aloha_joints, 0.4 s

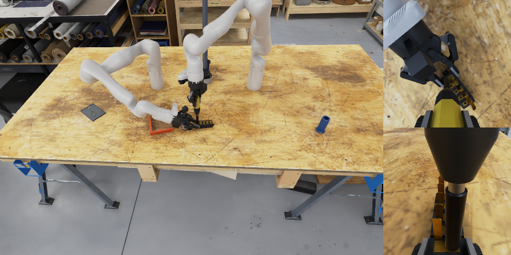R joints -32 83 -57 105 -2 25 108, 449 -38 26, -15 86 -48, 98 18 0, 36. L joints 22 40 -35 78 22 70 59, 453 -22 196, -1 0 -100, -89 46 1, 31. Camera 1360 71 965, -68 -10 -73, -8 99 -5
[0.387, 0.695, -0.613, 1.356, 0.390, 1.217, 1.029, 0.36, -0.552, 1.448, -0.997, 1.827, -0.030, 0.435, 1.888, 0.42]

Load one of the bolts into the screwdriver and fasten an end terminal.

[0.385, 0.698, -0.611, 1.370, 0.393, 1.200, 1.027, 0.24, -0.550, 1.454, -0.992, 1.824, -0.027, 0.436, 1.889, 0.01]
